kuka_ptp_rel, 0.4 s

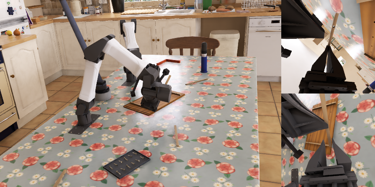R joints 3 19 108 60 41 101, 378 -127 860, -12 75 -65, 96 -8 -28, 24. L joints 62 16 114 -8 142 64, 382 -81 874, 94 -10 -34, -12 81 -57, 5. Camera 767 -1321 1389, -34 86 -38, 94 34 -7

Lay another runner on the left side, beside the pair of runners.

R: PTP_REL {A1 -10.04, A2 -2.86, A3 -1.13, A4 3.41, A5 5.37, A6 -13.01}
R: GRIP(33.6)
L: PTP_REL {A1 -4.09, A2 -1.68, A3 -6.88, A4 16.92, A5 -7.37, A6 -7.49}
L: GRIP(1.5)
